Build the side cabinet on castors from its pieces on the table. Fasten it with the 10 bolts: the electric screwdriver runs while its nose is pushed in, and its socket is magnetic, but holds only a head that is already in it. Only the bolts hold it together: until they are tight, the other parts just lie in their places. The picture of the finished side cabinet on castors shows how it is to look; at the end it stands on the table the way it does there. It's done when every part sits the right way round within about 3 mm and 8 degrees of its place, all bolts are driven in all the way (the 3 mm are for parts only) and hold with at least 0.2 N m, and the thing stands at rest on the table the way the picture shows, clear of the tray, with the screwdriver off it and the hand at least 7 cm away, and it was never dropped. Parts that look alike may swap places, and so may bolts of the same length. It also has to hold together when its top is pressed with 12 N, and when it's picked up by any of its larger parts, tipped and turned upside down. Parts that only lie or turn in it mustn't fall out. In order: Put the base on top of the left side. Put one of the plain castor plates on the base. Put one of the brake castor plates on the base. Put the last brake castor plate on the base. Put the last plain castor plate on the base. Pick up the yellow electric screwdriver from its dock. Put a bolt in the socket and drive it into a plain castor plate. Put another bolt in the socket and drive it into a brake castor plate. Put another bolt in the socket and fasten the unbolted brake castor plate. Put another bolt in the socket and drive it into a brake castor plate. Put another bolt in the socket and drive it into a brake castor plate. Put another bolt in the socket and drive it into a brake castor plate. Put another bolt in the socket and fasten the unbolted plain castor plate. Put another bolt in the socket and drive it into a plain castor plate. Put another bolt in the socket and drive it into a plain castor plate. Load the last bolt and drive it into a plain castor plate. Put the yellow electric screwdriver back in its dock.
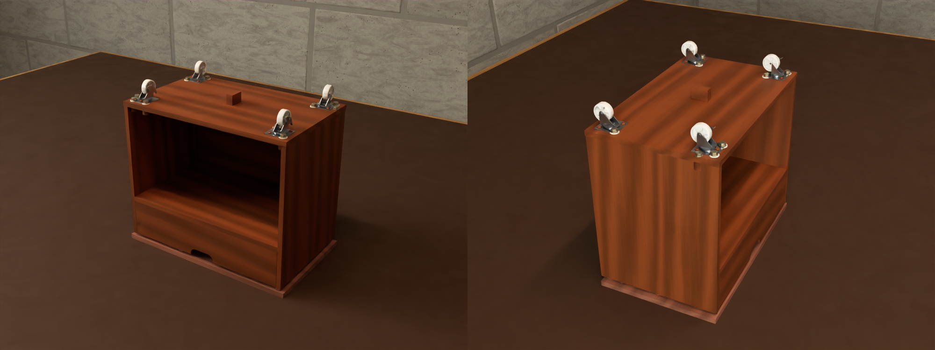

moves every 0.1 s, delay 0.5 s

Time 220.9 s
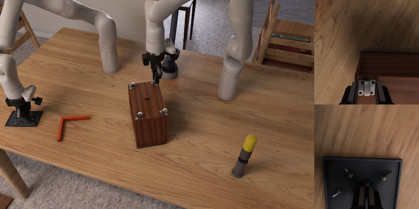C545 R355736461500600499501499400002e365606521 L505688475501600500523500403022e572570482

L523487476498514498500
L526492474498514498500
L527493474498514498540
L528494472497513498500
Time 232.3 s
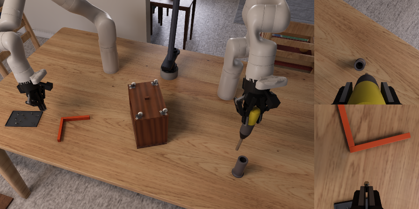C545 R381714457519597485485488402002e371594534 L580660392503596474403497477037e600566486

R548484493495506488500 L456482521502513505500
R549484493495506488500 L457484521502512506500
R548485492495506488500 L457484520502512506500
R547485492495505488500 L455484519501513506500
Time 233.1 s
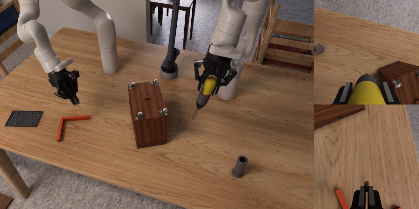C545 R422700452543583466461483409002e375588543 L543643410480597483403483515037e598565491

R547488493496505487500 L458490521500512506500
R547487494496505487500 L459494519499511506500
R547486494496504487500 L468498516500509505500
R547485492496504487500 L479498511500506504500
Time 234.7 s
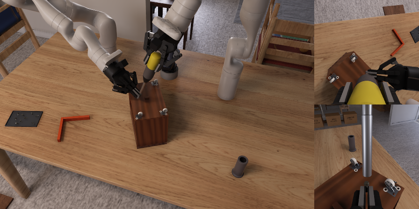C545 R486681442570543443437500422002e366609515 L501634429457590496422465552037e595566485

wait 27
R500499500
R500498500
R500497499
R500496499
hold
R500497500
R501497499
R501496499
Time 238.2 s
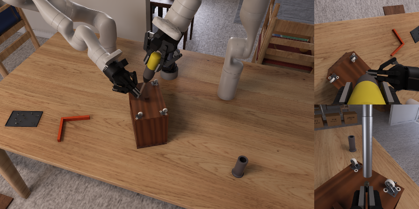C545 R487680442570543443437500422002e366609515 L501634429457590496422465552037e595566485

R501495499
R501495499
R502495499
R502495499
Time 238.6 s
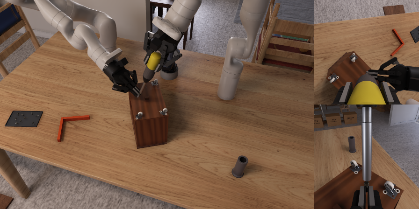C545 R487679442570543443437500422002e367608516 L501634429457590496422465552037e595566485

R502494498 L500500500
R501495498
R501495499
R501496499499500499500
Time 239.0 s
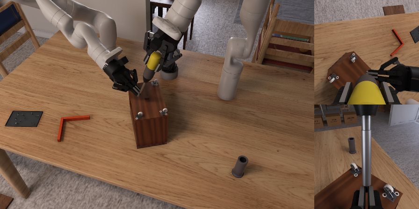C545 R487677442570544444437500422003e368606517 L501634429457590496422465551037e595566485

hold
R501499500
R500500500
R500501500
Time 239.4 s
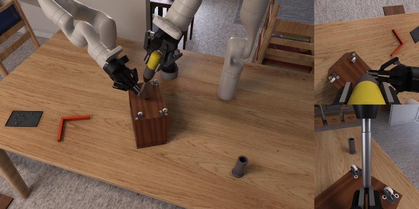C545 R487676441570544444437500422003e369604517 L502633428457590495422465551037e595566485

R500501500
R500500500
hold
hold
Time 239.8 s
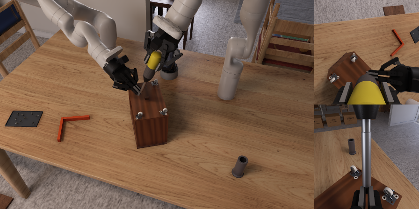C545 R487676441570544443437500422003e369604517 L502633428457590495422465551037e595566485

hold
hold
hold
hold
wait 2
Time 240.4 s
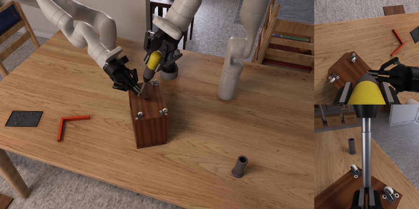C545 R487676441570543443437500422002e368605517 L501634429457590495422465552037e595566485

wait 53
R500499499500500500514
R500500499500500500511
hold
R501500501
hold
R499501502
R497501504
R491500507
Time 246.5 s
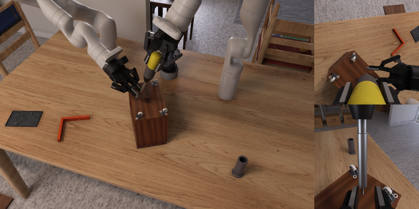C545 R487676441570543443437500422018e368605517 L501634429457590496422465552037e595566485

R485499512
R478498516504501499500 L502499499499500499500
R471499517509504498500 L505500499497500497500
R463503516514507497500 L510503497494499493500
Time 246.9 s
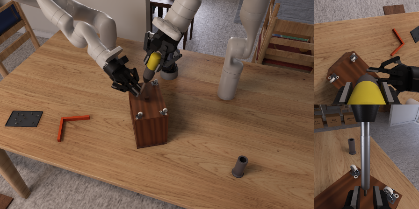C545 R487676441570543443437500422017e368605517 L501634429457590496422465552037e595566484

R458508515518509497500 L515505495491499488500
R454511512520511497500 L518508493489499486500
R453513510522512497492e528468533 L517510495489499486500
R452515508522513497500 L513512497491499489500
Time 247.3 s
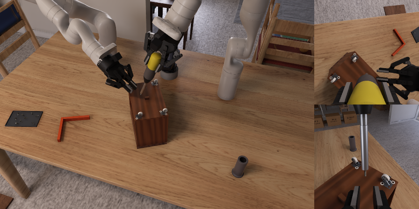C545 R479676447569545444436504423017e364604526 L502634428458591495421466552037e595566485

R452516507522514498500 L507513498495499494500
R452518506521515498500 L503511499498499497500
R452518506521516499500 L501508499
R451518506521517500500 L500503501
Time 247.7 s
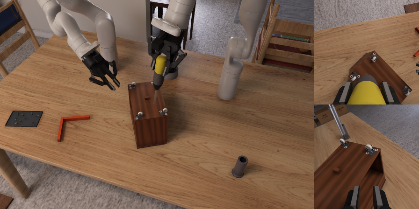C545 R461679453564557448426525438017e367595546 L508638426475595481417488554037e593566487

R450517505520517501500
R450518505519518501500
R451520507518519501500
R452521506518519502500 L500499500
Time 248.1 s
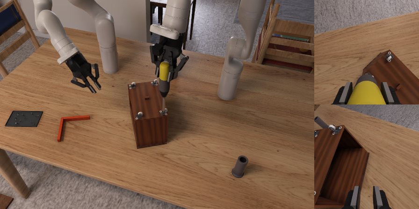C545 R443685455557568454418542462017e379584553 L511643425483595475415499553037e592565487

R452521505517520503500
R452520504516520503500
R452520505516521504500
R453520504515521504500
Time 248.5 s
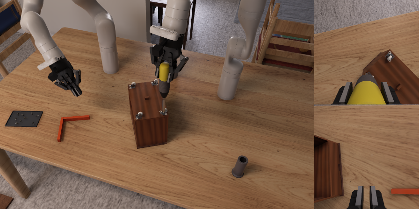C545 R419694458545581463413549502008e388578548 L511644426483595475415499553037e592565487

R454520504514521505500
R453521504514522506500
R454521503513522506500
R454523503512522507500
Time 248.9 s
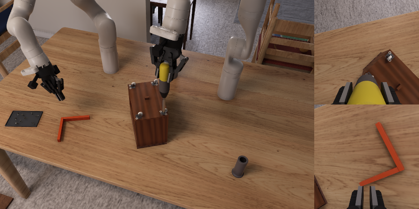C545 R399703460533590473418542538008e390578539 L511644426483595475415499553037e591565487

R455524503511522508500
R458526503510522508500
R461528503509521508500
R471525502507517507500
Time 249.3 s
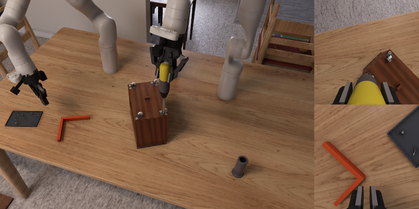C545 R379712462520597484433526570008e391582528 L511644426483595475415499553037e591565487

R481518501505512506500
R490510500502506504500
hold
hold
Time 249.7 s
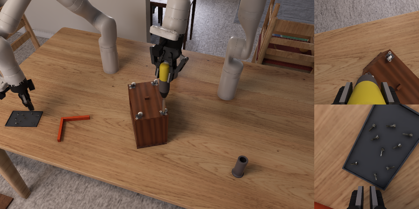C545 R360723464507600495459508591008e389588515 L511644426483595475415499553037e591565487

R500500499
hold
hold
hold
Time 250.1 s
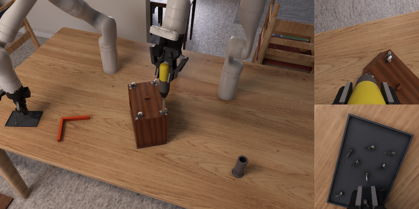C545 R352729464500600500473500596008e389594506 L511644426483595475415499553037e591565487

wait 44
R500501500
R500504500 L500499499
R501508501 L500500499
R501512501500499500500 L500502499
R500512501 L501504499
R500511501500499500500 L501506499
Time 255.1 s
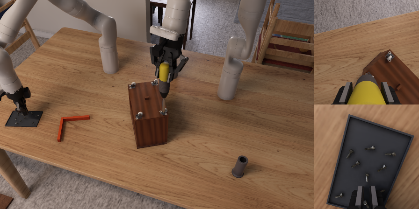C545 R352729464500600500472500596008e390594506 L511644426483595475415499553037e592565487

R500509501 L501506499
R500506500 L500504500
R499503499 L500502500
R499502499 L500502500
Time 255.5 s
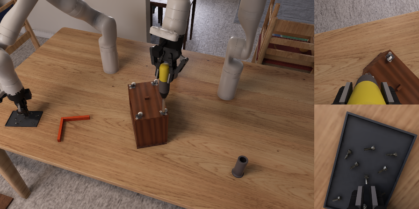C545 R353732464500600500472500596008e389595505 L511645425483595475415499553037e591566487

hold
hold
R499502500500500500492
hold
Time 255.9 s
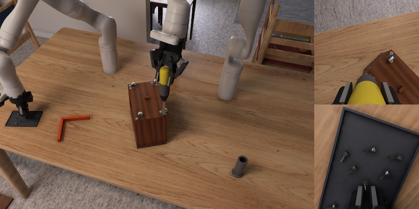C545 R353736464500600500471500596008e387597503 L511648425483595475415499553037e591566487

hold
hold
hold
hold
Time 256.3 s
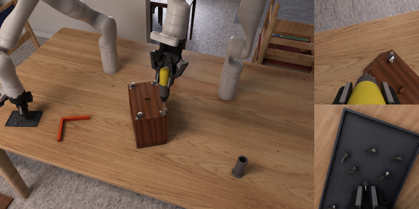C545 R353736464500600500471500596008e387597503 L511649425483595475415499553037e591566486

hold
hold
hold
hold
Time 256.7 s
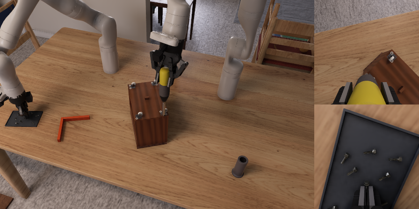C545 R352736464500600500471500596002e387597503 L511648425483595475415499553037e591566486

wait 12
L501499501
L501500501
L500501501
L500501501
L500502501
L500503501
hold
L500503501
L500503500
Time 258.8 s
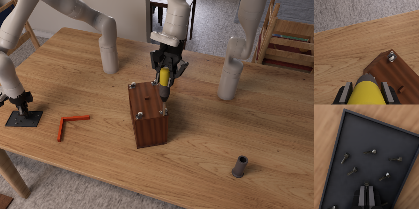C545 R352736464500600500471500596002e387597503 L512649425483595475415499553037e592566487

hold
L500504500
L500504501500500500500
L500504501
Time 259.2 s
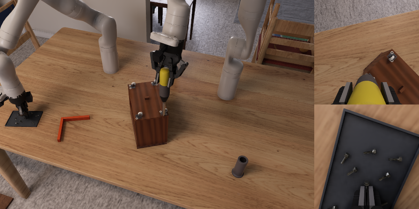C545 R352736464500600500471500596002e387597503 L511649425483595474415500553037e591566487

hold
hold
hold
L501503500
hold
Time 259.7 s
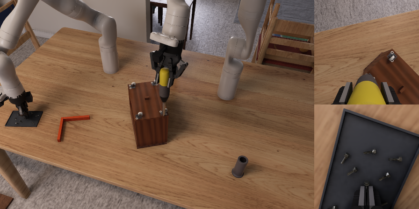C545 R352736464500600500471500596002e387597503 L511650425484595474415500553037e591566487

hold
hold
hold
hold
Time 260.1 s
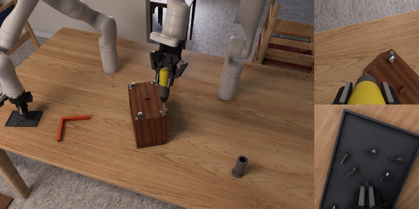C545 R352736464500600500471500596002e387597503 L511650425484595474415500553037e591566487

hold
hold
hold
hold
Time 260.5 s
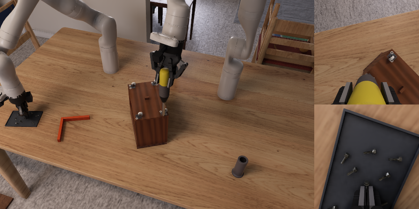C545 R352736464500600500471500596002e387597503 L511650425483595474415500553037e591566487

hold
hold
hold
hold
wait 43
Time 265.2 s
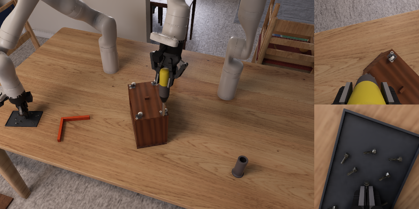C545 R352736464500600500471500596002e387597503 L511650425483595474415500553037e592566487

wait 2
R500499500
R501495500 L501503500
R503486499500498499500
R507476498499495499500
R516472497498489497500
R527472496497484495500 L501504500
R535472493496480494500e504483524
R541473491494478494500
R545476490494478494500
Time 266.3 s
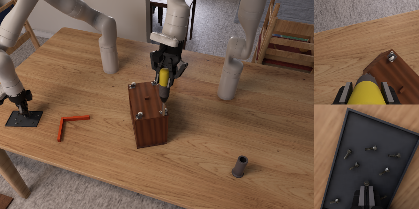C545 R353732464501600500469500595002e388596504 L511650425483595474415500553037e592566487

R547477490493478494500
R547478490492478494500 L501504500
R547480490492478494500
R547481490492478495500 L501504500
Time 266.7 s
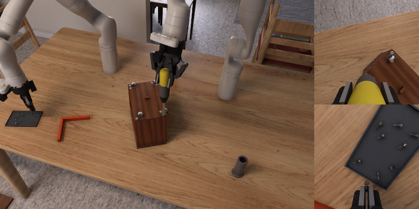C545 R366720462508600495446508584002e391588513 L511650425483595474415499553037e592566487

R548482491491478495500 L501504500
R549484491490479495500
R547486491489479496500 L501504500
R548487490489479496500
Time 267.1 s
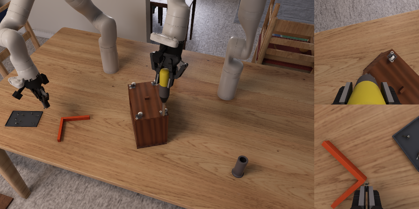C545 R386710458518598489423521560002e394582521 L511650425483595474415499553037e592565487

R549486491489479496500 L501505500
R549485491488480497500
R549486491487480497500
R549487490486480497500e492503504
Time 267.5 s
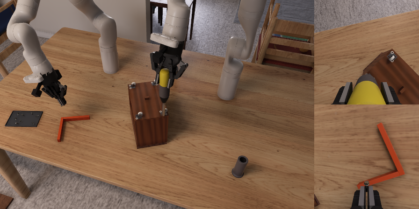C545 R407703454529594484410532528002e397579527 L511650425483595474415499553037e592565487

R549488490486481498500
R549488490486481498500
R551488489485481498500
R550489489485482499500 L501505500
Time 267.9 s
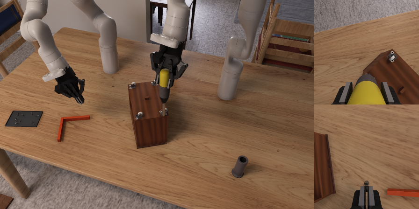C545 R428697450539590479408538493002e397577530 L511651425483595474415499553037e592565487

R548490490484482499500
R547491489483482499500
R548492489483483499500
R549495490483484500500 L500504500
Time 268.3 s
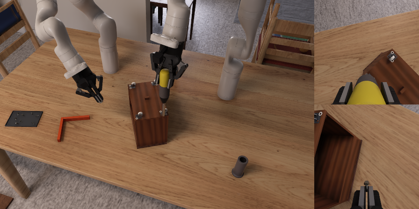C545 R450691446548584473416535459002e395578530 L511651425483595474415499553037e592565487

R549498490483485501500
R541504491485487500500
R531508492488490500500
R517511494493494500500
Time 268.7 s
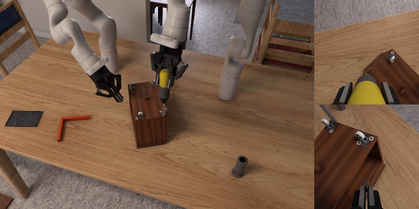C545 R471687442557576469432523430002e392582525 L511651425483595474415499553037e592565487

R507510498497498500500
R500508500
hold
R499502500
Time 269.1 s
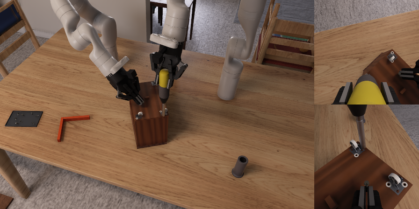C545 R490687438564569465449504414002e392588513 L511651425483595474415500553037e591566487

hold
hold
hold
hold
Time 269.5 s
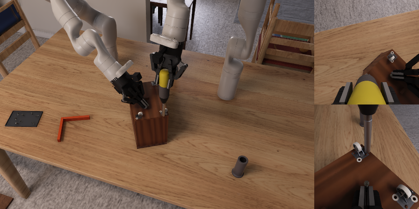C545 R493690437565566464452500412002e391592507 L511651425483595474415500553037e591566487

hold
hold
hold
hold
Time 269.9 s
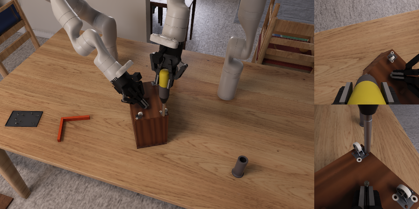C545 R493690437565567464452500412002e391592507 L511651425483595474415500553037e591566487

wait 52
L501502500
L501500500
L501496500
L501491500
L500483500501500500500
L499478500501501500500
R499501500 L499487500
R499498500 L500496500500500501500
R498493501499502498500
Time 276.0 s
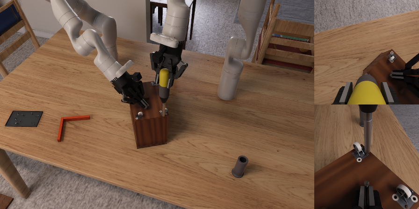C545 R493690437565567464452500412002e391592507 L511650425483595474415499553037e592566487

R497487502496504496500 L499495501501500502500
R494486505494506492500 L494486502505500506500
R491487507493507489500 L488478503508501510500
R488489509492508488500 L481477506511502514500
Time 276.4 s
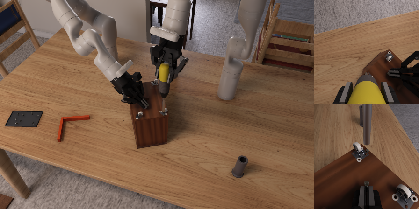C545 R493690437565567464452500412002e391592507 L511645425483595476416499554037e592566487

R489490509492507489500 L479483507512501515500
R491493507494506491500 L483490505510501512500
R494496504497504494505 L489494504506501507500
L495498502
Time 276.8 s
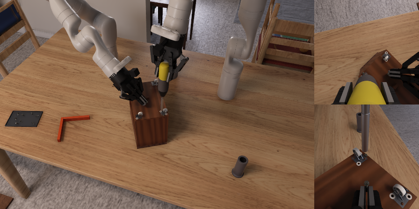C545 R492686439567561458447499415002e386593511 L510642426478595478416493554037e593565488

L498498501501500501500
R500500500
L501499500500500501500
hold
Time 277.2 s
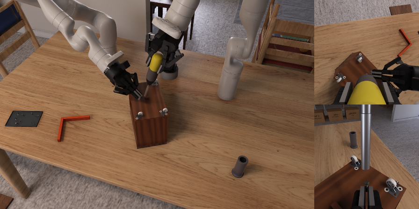C545 R487682442570545445438500421002e370604515 L503635428460591493421469552037e594566485

R500499500 L500499500
R500500500
R500500500
hold
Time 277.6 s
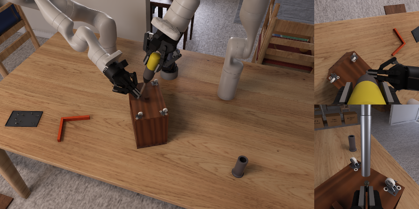C545 R487681443570543444437501422002e368607515 L501635429458591495422466552037e595566484

hold
hold
hold
hold
